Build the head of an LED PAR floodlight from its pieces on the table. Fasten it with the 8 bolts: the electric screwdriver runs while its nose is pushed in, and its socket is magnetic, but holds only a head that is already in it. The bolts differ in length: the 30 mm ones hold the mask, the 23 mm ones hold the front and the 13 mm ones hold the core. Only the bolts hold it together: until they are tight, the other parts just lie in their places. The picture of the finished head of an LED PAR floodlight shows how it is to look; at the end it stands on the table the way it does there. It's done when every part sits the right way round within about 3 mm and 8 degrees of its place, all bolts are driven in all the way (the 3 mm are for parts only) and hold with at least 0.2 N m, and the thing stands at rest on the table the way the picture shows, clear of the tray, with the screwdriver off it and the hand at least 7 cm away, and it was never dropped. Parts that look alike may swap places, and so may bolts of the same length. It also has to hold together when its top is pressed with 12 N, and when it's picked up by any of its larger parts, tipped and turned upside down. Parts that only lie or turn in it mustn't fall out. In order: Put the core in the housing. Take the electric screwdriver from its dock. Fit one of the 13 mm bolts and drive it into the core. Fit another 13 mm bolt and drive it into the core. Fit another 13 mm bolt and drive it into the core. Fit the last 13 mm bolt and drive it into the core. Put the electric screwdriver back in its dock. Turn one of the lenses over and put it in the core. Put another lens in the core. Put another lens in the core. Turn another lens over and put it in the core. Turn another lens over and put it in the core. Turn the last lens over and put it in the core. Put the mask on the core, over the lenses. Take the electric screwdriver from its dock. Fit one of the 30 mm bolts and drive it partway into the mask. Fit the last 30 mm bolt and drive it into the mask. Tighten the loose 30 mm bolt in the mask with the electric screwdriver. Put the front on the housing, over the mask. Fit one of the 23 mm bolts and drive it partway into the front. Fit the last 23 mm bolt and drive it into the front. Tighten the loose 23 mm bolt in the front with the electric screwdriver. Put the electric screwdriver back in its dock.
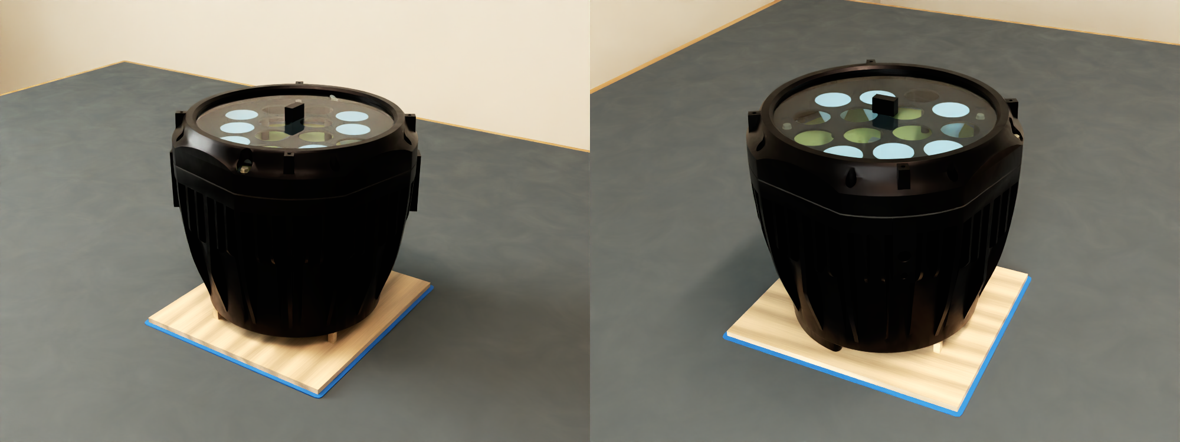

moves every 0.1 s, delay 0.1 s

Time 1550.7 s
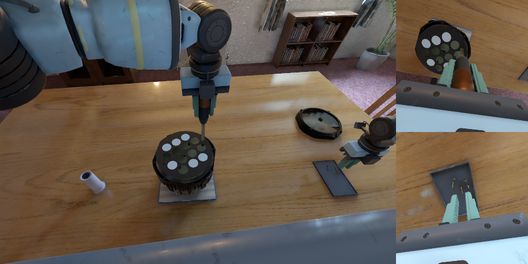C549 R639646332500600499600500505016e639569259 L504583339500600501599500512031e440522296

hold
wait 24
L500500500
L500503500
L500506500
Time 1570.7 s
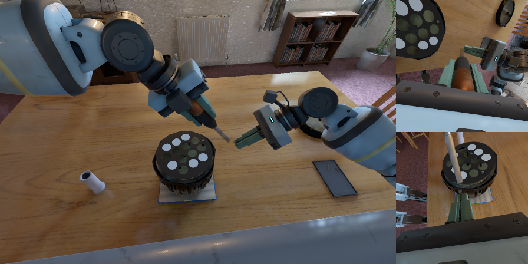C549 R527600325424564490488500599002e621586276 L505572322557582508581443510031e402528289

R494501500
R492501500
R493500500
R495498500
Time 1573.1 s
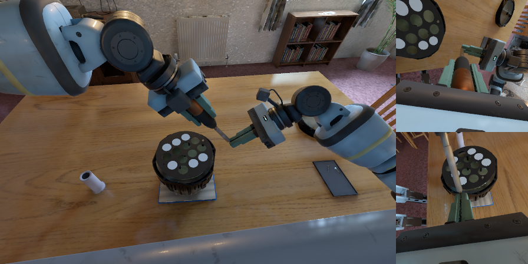C549 R523599325424564490488500599002e618587279 L505572323557582508581443510031e402528289

R495491499
R495491499
R495493499
R497496499
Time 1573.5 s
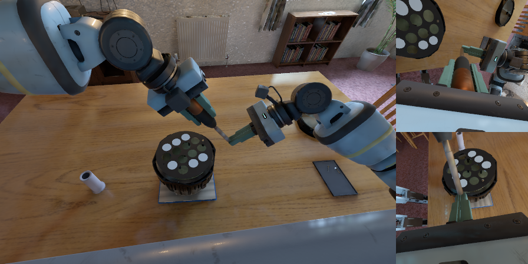C549 R522597325424565490488500599000e618587280 L505571322557582508581442510031e402528289

hold
hold
hold
R499499500
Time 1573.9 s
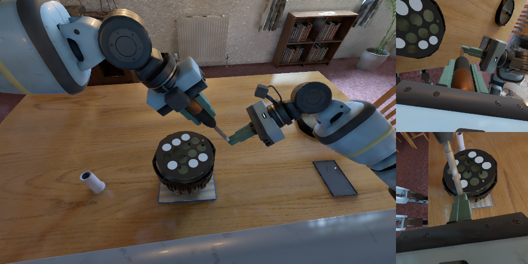C549 R522597325424565490488500599000e617587280 L504571322557582508581442510031e402528289

R501501500
R502502500
R501502500
R500502500500500501500
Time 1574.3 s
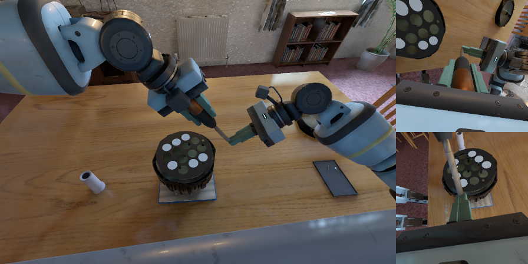C549 R522598325424564490487500599000e618587280 L505572322557582509581442510031e402528289

hold
hold
hold
hold
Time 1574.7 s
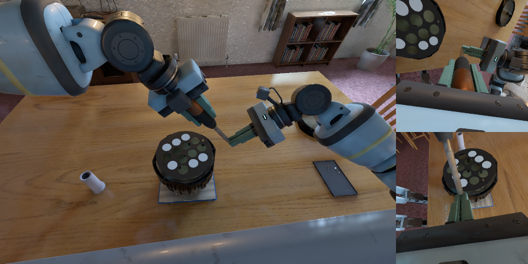C549 R522598325423563490487500599002e618587279 L505572323557582508581443510031e402528289

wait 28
R500500500500500500514
hold
hold
hold
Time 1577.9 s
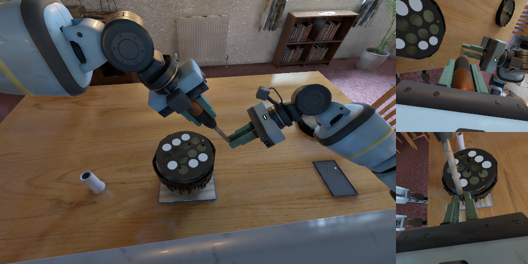C549 R522598325423563490487500599016e618587279 L505572322557582508581443510031e402528289

hold
R502499500
R505497501
R508495501 L496499499500500503500
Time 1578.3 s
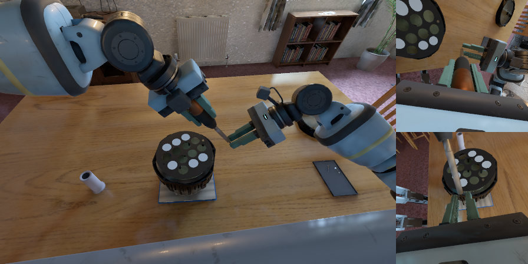C549 R523598325423563490487500599016e618587279 L505572322557582508581443510031e402528289

R510493502 L489500497499500506500e500489497
R516492502 L480500495499500511500
R523491502 L470501493498500516500
R529493502e517486489 L461501492497500521500
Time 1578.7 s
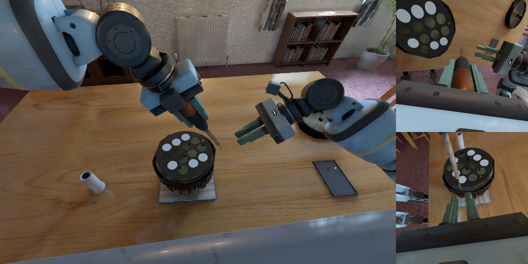C549 R529595326423563490488500599016e621585278 L498572321546589507588454511031e402524288

R531495503 L454501492497500525500
R530497504 L456501493497500524500
R528500503 L463503493498500521500e504483495
R522501503 L473504495498500515500
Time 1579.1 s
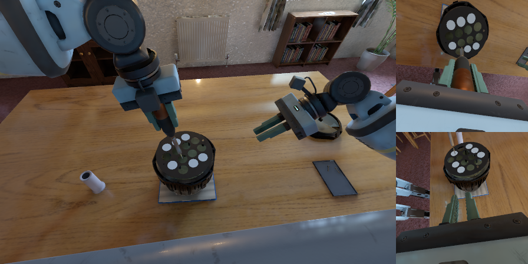C549 R542593327423563490487500599016e627580273 L480573317513599503598486512031e402516285

R515500502 L483503497499500510500
R508498501 L491502500500500506500
L497505500
R500501500
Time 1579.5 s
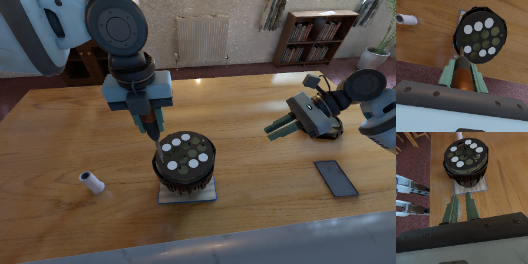C549 R548592327423563490487500599016e631577270 L474574316500600502599500512031e403512284

hold
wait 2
L500500500
hold
hold
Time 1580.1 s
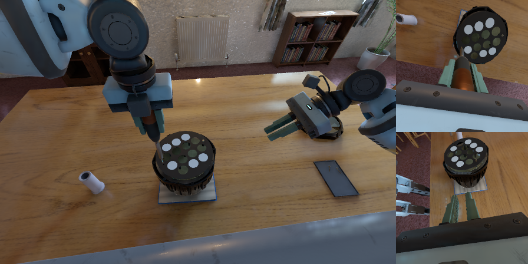C549 R548592327423563490487500599016e631577269 L474575316500600502599500512031e403512284

hold
hold
hold
hold
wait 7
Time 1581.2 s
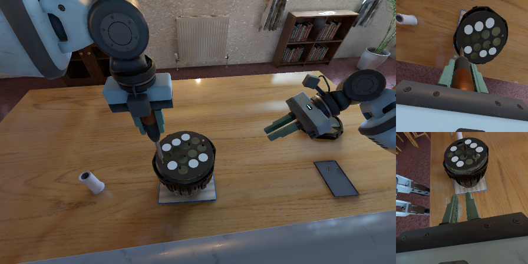C549 R548592327423563490487500599016e631577270 L474575316500600502599500512031e403512284

hold
hold
hold
hold
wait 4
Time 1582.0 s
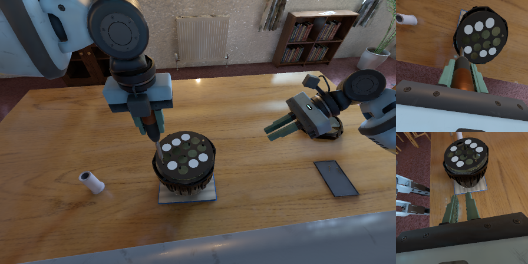C549 R548592327423563490487500599016e631577270 L474575316500600502599500512031e403512284

hold
hold
hold
hold
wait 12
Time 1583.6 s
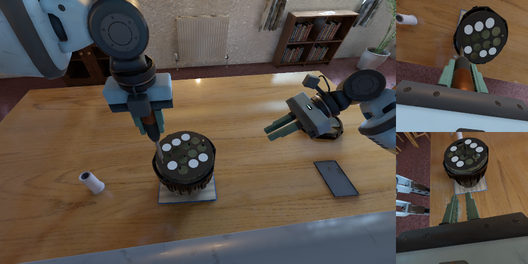C549 R548592327423563490487500599016e631577270 L474575316500600502599500512031e403512284

hold
L500500500
L500501500
L500503500
L500503500
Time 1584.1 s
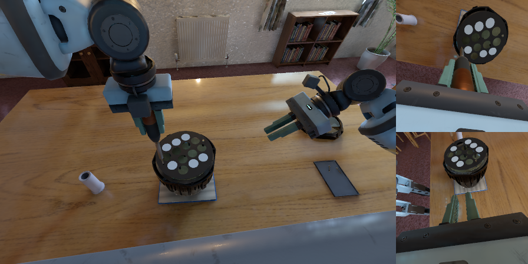C549 R548592327423563490487500599016e631577270 L474575316500600502599500512031e403512284

L500503500
L500502499
L500502499
L500502500
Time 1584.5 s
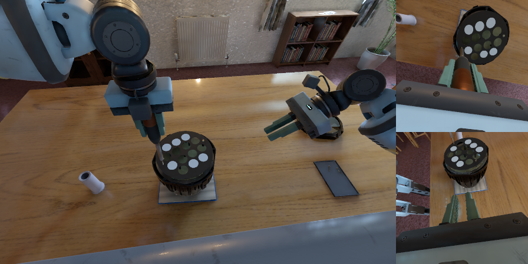C549 R548592327423563490487500599016e631577269 L474577316500600502599500512031e403513284

L500504501
L500499500
hold
hold
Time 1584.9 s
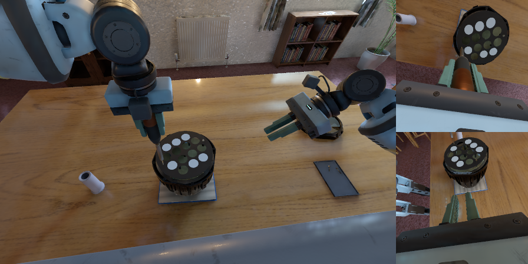C549 R548592327423563490487500599016e631577270 L474577316500600502599500512031e403513285

hold
hold
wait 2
L500500500
L501501500
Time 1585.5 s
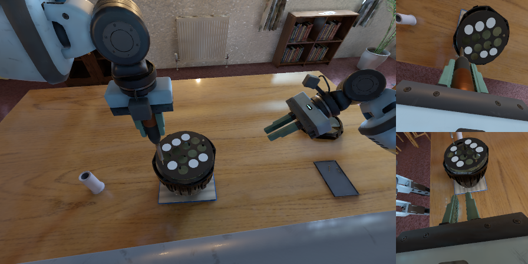C549 R548592327423563490487500599016e631577269 L474577316500600502599500512031e403513284

hold
L500502500
L500503500
L500499500
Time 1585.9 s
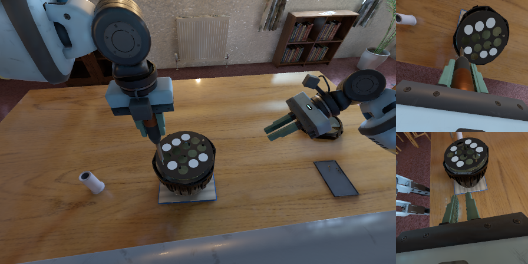C549 R548592327423563490487500599016e630577270 L474577316500600502599500512031e403513285

hold
hold
hold
hold
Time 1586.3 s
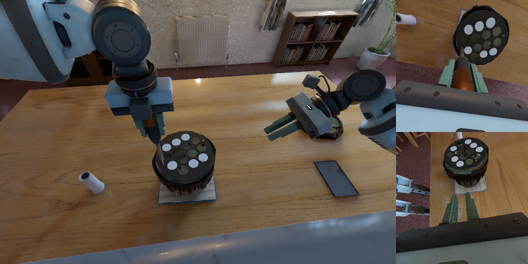C549 R548592327423563490487500599016e631577269 L474577316500600502599500512031e403513285

hold
hold
L500500501
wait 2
L500500500
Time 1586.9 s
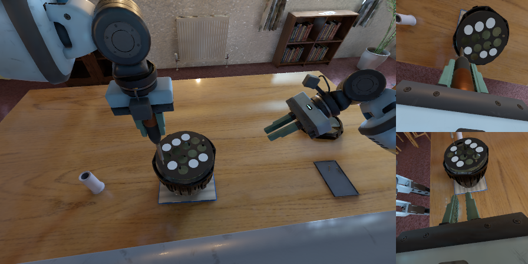C549 R548592327423563490487500599016e631577270 L474577316500600502599500512031e403514285

hold
L500500499
L501499499
L501499500
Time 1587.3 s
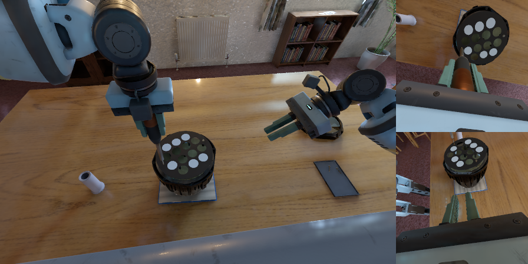C549 R548592327423563490487500599016e631577270 L474577316500600502599500512031e403514285

L501499501
L499499502
hold
L500499500
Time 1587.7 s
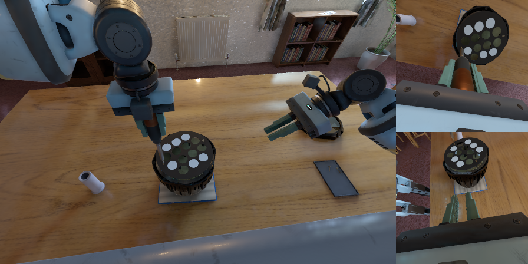C549 R548592327423563490487500599016e630577270 L474577316500600502599500512031e404514285

L501500500
L501501500
L500502500
L499502500
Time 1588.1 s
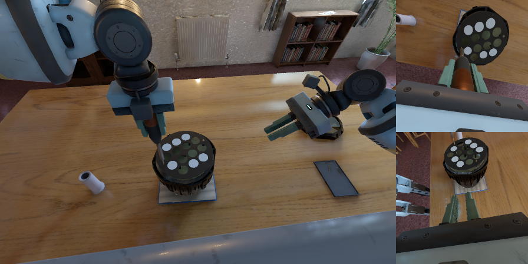C549 R548592327423563490487500599016e631577270 L474578316500600502599500512031e404514285

L499502499
L499503499
L500504500
L500505500
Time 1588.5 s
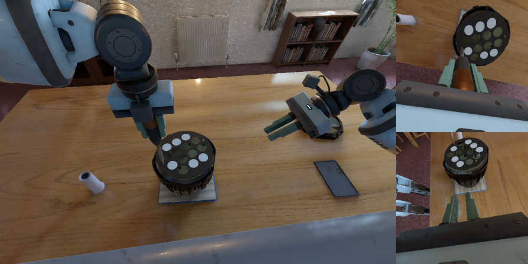C549 R548592327423563490487500599016e631577270 L474579316500600502599500512031e403515285

L500505499
L500505499
L500504500
L500504500
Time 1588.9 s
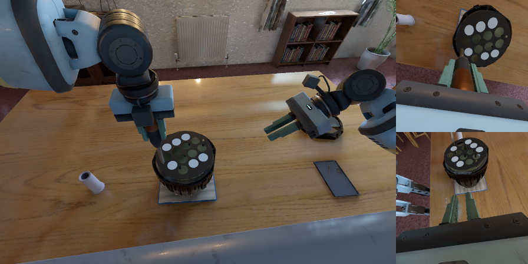C549 R548592327423563490487500599016e631577270 L474581316500600502599500512031e403516286

L500503500
hold
L500499500
hold
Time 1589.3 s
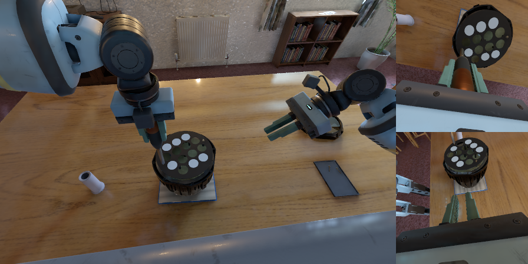C549 R548592327423563490487500599016e631577270 L474583316500600502599500512031e403516286

hold
hold
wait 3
L500500498
L501500497
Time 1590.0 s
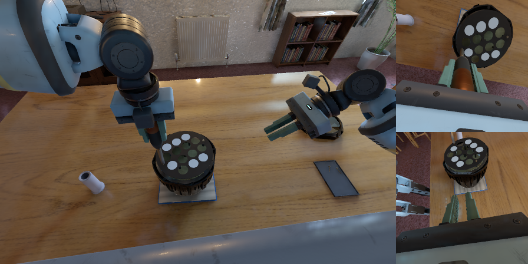C549 R548592327423563490487500599016e631577270 L474583316500600502599500512031e403516286

L501500499
L502500500
L501500502
L501500502
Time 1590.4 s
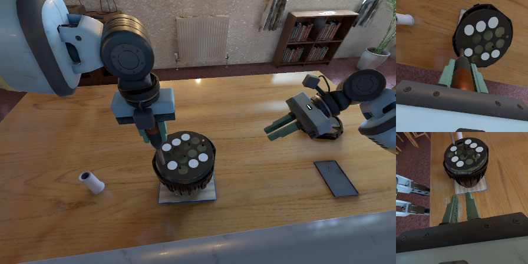C549 R548592327423563490487500599016e631577270 L474583316500600502599500512031e404516286

L500500502
L498500502
L498500501
L498500500
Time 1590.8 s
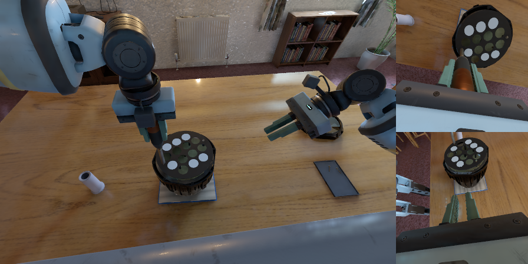C549 R548592327423563490487500599016e631577270 L474583317500600501599500512031e404517286

L499500498500500500500
hold
L500500498
hold
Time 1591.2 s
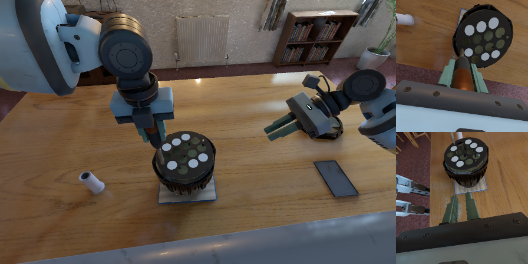C549 R548592327423563490487500599016e631577270 L473583316500600502599500512031e403517286

L501500500
hold
hold
hold
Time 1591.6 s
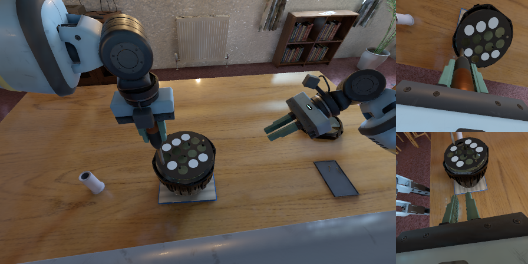C549 R548592327423563490487500599016e631577270 L474583316500600502599500512031e403517286

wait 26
L500501500
L500503500
L500504500
L500505500
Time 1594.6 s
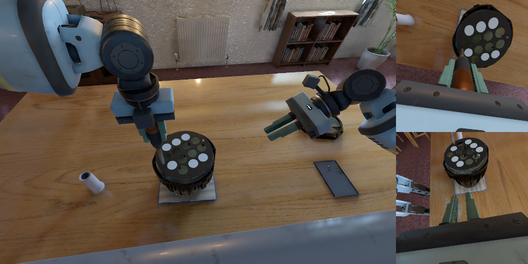C549 R548592327423563490487500599016e630577270 L474583316500600502599500512031e403517286

L500505500
hold
L500505500
hold
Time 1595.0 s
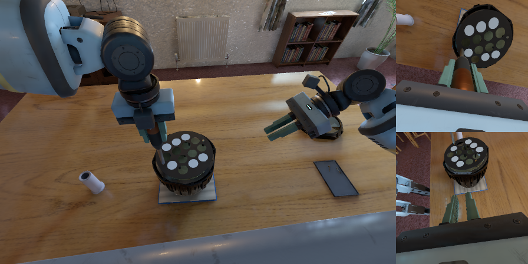C549 R548592327423563490487500599016e630577270 L474583316500600502599500512031e403517286

L499505500
L499505500
hold
hold
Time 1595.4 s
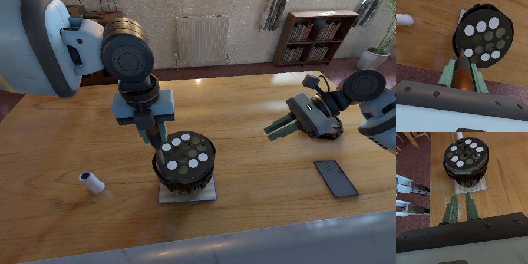C549 R548592327423563490487500599016e630577270 L473584316500600502599500512031e403517286

hold
hold
hold
L500505500
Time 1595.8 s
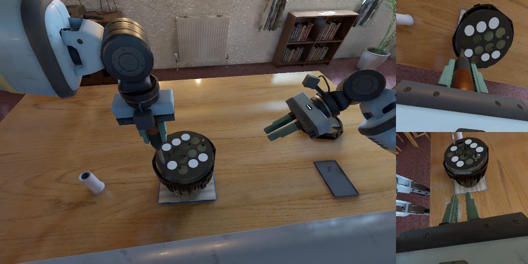C549 R548592327423563490487500599016e630577270 L473584316500600502599500512031e403518286

hold
L500505500
hold
L500506500
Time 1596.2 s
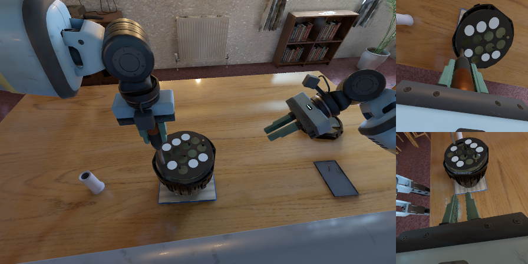C549 R548592327423563490487500599016e630577270 L474584316500600502599500512031e403518287

hold
hold
hold
L499506500
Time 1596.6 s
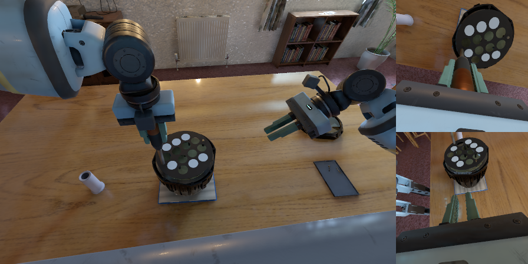C549 R548592327423563490487500599016e630577270 L474584316500600502599500512031e403518287

hold
hold
hold
L500506500
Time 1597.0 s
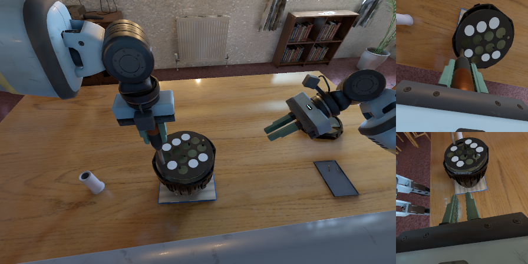C549 R548592327423563490487500599016e630577270 L473584316500600502599500512031e403518287

hold
hold
hold
hold
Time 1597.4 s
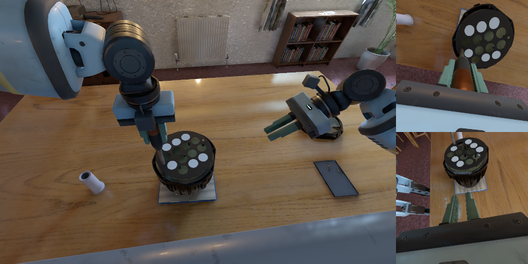C549 R548592327423563490487500599016e630577270 L474585316500600502599500512031e403518287

L499506500
hold
hold
L500506500
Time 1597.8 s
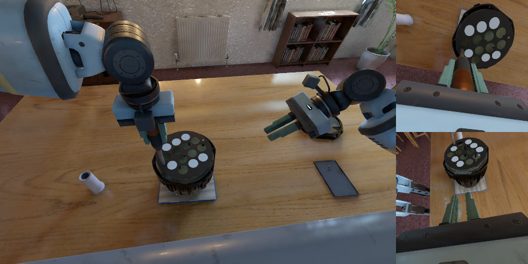C549 R548592327423563490487500599016e630577270 L473585316500600502599500512031e403518287

hold
hold
L499506500
hold
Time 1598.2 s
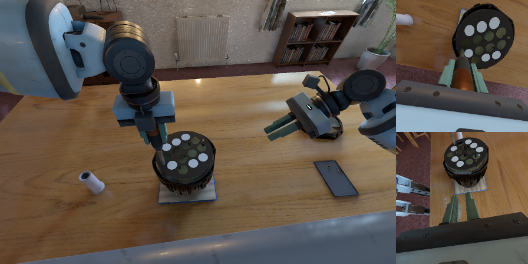C549 R548592327423563490487500599016e630577270 L474585316500600502599500512031e403518287

hold
L500506500
hold
hold
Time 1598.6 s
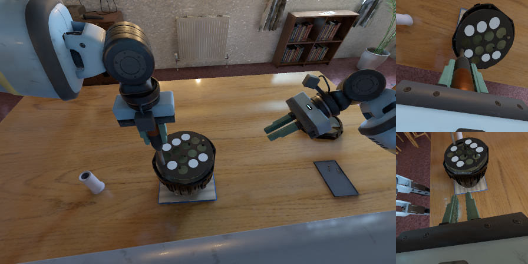C549 R548592327423563490487500599016e630577270 L474585316500600502599500512031e403518287

L499506500
hold
hold
L500506500
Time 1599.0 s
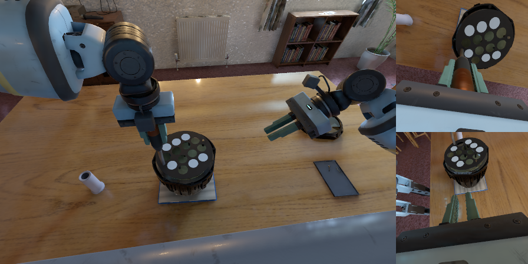C549 R548592327423563490487500599016e630577270 L473585316500600502599500512031e403518287

hold
hold
L499506500
hold
